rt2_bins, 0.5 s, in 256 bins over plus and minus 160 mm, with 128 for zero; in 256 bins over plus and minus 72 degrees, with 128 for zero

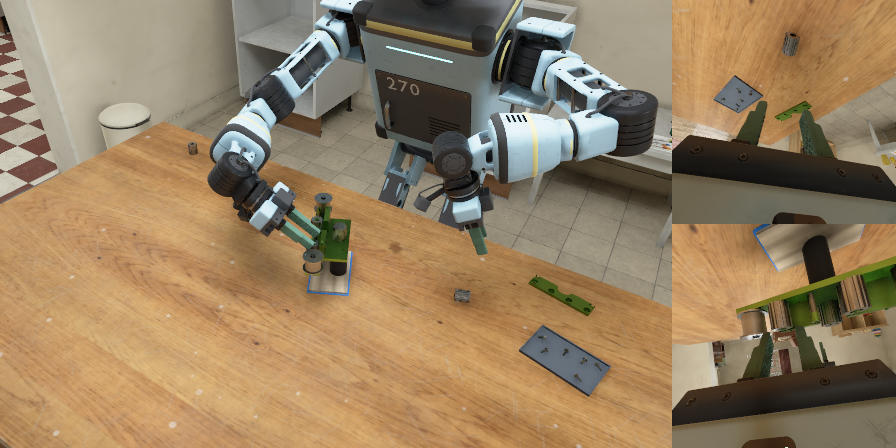R 607 -4 150, -22 79 -57, -96 -28 -1, 31. L 443 304 171, -16 40 -91, -93 -36 0, 44. Base. Camera 1325 487 861, -68 -41 -61, -53 85 3

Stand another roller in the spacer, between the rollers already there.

0 128 128 128 128 128 128 184 128 127 72 128 128 128 153 128 128 128
